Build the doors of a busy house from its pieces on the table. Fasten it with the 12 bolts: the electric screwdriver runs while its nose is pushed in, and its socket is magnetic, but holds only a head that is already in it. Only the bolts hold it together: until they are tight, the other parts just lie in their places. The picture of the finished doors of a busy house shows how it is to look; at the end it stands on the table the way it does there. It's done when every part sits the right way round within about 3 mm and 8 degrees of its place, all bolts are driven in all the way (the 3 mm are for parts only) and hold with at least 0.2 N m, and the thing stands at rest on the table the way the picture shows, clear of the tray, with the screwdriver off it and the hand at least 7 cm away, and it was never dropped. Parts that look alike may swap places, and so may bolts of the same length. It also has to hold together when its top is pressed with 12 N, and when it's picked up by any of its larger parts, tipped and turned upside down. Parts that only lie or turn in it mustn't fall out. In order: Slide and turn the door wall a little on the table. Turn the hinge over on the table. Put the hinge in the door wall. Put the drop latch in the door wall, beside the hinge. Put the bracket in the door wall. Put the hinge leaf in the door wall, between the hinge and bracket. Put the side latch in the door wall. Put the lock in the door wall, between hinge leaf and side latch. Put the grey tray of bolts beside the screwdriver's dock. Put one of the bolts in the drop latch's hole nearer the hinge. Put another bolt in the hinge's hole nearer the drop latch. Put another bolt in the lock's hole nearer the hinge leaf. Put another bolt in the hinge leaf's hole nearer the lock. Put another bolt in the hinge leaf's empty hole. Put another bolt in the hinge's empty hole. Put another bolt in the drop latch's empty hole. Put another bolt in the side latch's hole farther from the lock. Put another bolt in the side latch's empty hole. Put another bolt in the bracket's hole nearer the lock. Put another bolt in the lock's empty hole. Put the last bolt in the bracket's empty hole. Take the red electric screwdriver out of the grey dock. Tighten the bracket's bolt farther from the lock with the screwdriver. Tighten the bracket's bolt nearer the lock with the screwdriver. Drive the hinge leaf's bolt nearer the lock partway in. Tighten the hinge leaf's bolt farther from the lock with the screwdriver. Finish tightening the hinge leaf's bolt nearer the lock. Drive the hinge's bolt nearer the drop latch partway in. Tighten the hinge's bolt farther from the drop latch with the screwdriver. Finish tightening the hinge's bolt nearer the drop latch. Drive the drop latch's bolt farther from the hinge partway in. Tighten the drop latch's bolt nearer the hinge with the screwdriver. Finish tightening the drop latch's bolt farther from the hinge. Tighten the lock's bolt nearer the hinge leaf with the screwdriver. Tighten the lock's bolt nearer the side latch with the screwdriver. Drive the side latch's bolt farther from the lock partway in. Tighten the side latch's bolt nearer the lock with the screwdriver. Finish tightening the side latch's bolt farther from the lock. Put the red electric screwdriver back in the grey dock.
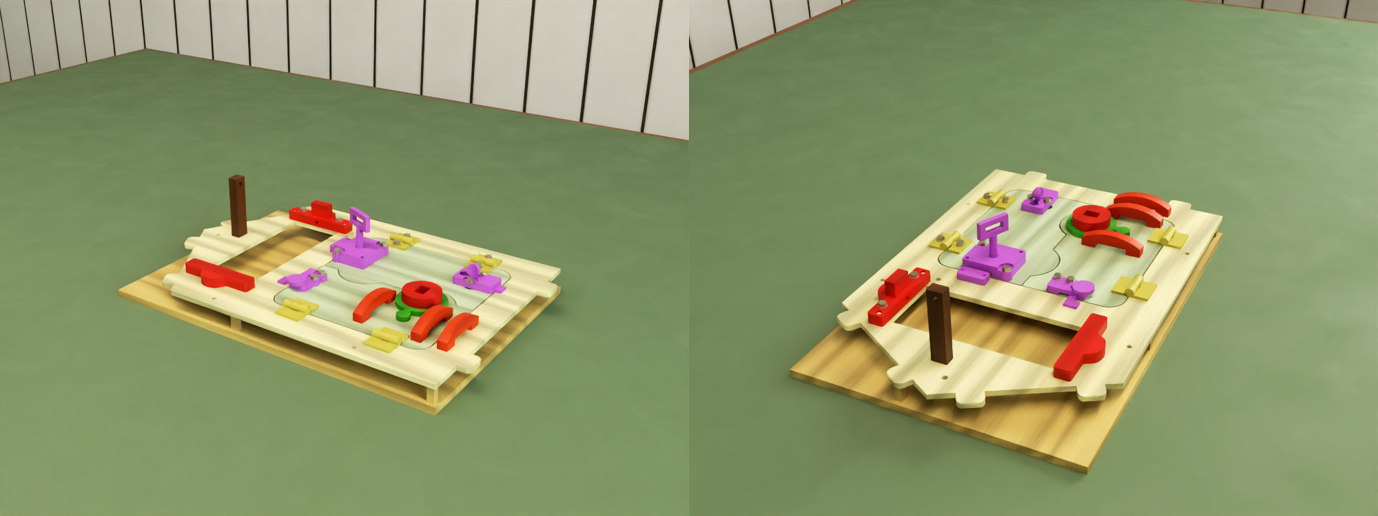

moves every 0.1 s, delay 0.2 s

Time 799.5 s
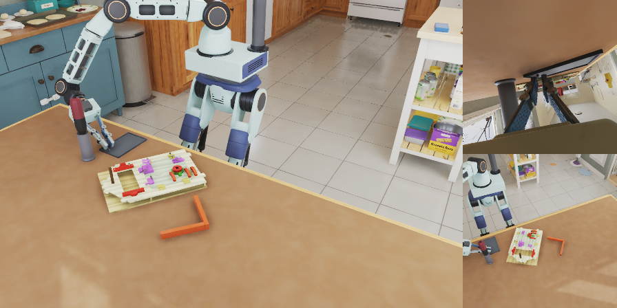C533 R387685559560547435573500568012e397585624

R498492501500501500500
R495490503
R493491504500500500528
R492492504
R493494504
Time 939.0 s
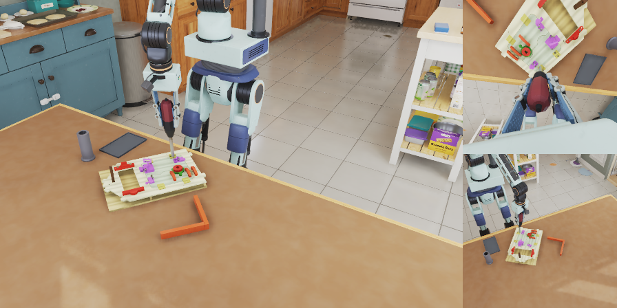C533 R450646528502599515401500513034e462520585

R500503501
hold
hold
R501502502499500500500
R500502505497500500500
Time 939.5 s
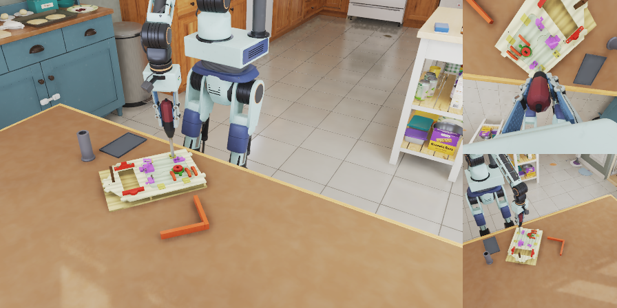C533 R450646528502599515401500513034e462521585

R500502506495500499500
R500502507495500499500
R500502508495501500500
R500503508495501500500
R499503506496500499500
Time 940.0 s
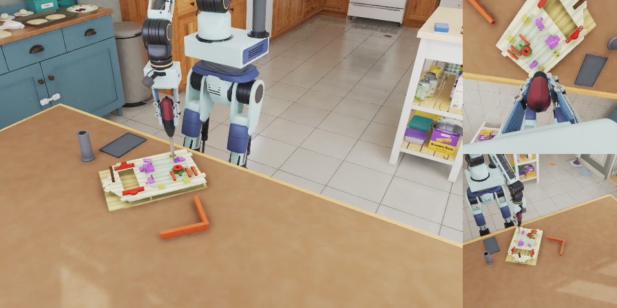C533 R450646532502600506401502513034e462516590

R499502504498500499500
R500503502
hold
hold
hold
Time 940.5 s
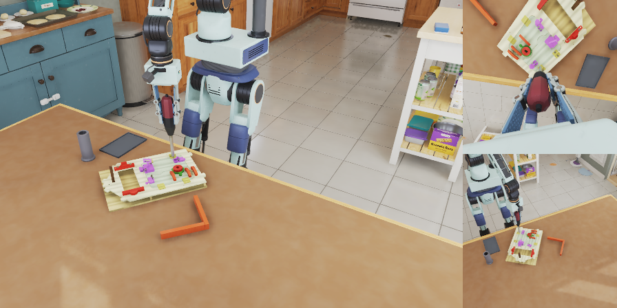C533 R449646534503600502401503513034e461514593

hold
hold
hold
hold
hold
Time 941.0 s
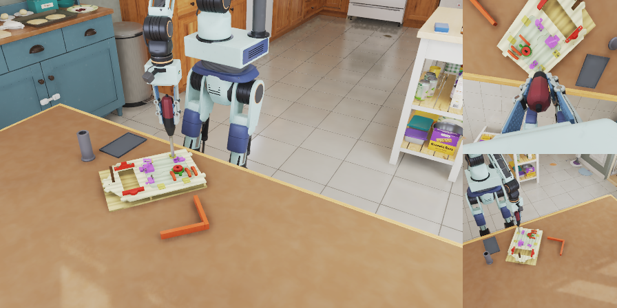C533 R449646534503600502401503513034e461514593

hold
R500496501500499500500
R501475501500496500500
R501460501500495500500
R500470501500497500500
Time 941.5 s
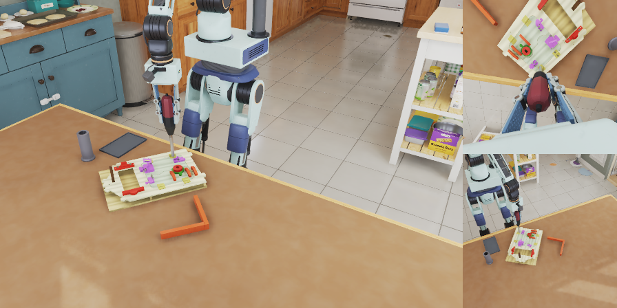C533 R450642534503600502401503511034e461512595

R499491500
hold
hold
hold
hold
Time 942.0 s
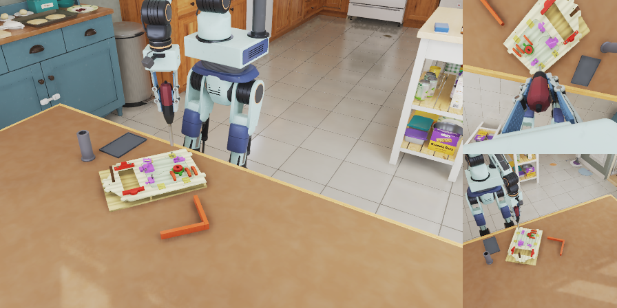C533 R450635534503600502400503508034e462509599

hold
hold
hold
hold
hold
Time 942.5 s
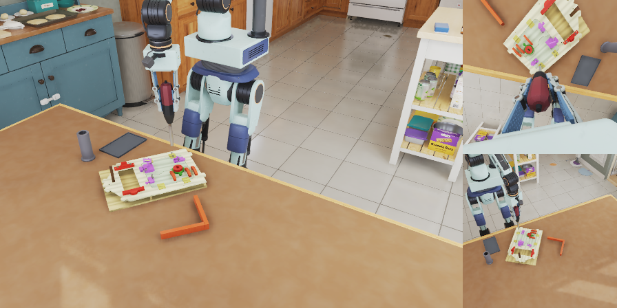C533 R450635534503600502400503508034e462509599

hold
hold
hold
hold
hold
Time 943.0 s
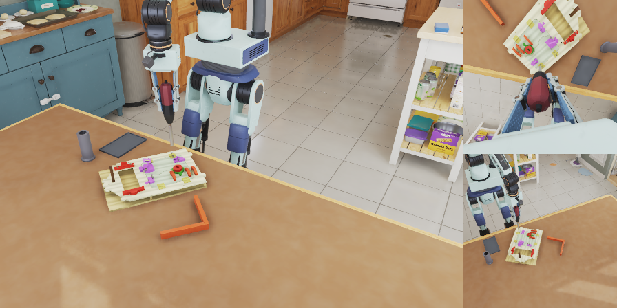C533 R450635534503600502400503508034e462509599

hold
hold
hold
hold
hold
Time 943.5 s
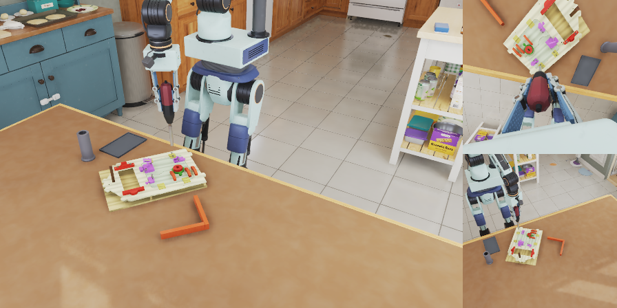C533 R450635534503600502400503508034e462509599

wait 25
R501500503499500501500
R501503508497501502500
R502506513496502503500
R503508516495502504500
R504509516495502504500
R503508513495502503500
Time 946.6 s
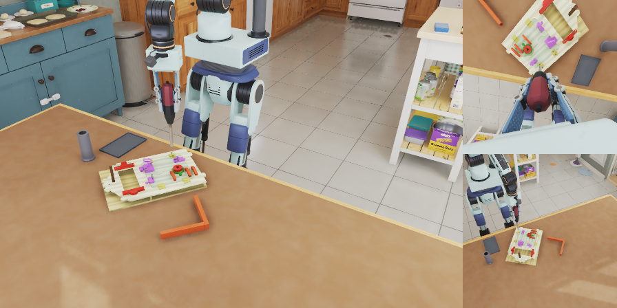C533 R450637537500600498400500510034e464507601

R501508509497502502500
R501507504499501501500
R500504501
hold
hold
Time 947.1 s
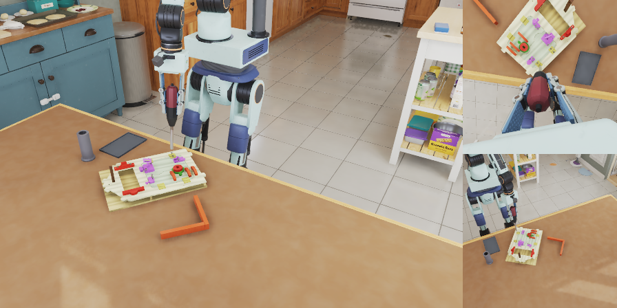C533 R451642543495599491401496513034e467504603

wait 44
R500499500
R500501499
R500502499
R500503500
R501503500
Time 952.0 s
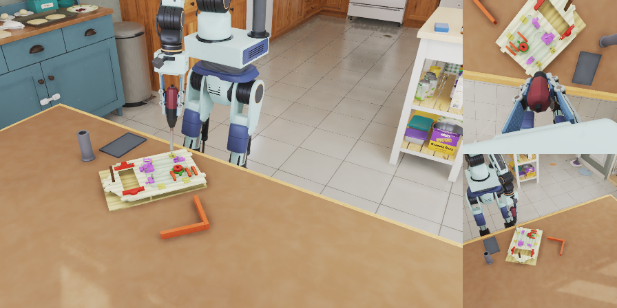C533 R451643543495599491401496513034e467505602

R501503500
R500503500
R499503501
hold
R500502501
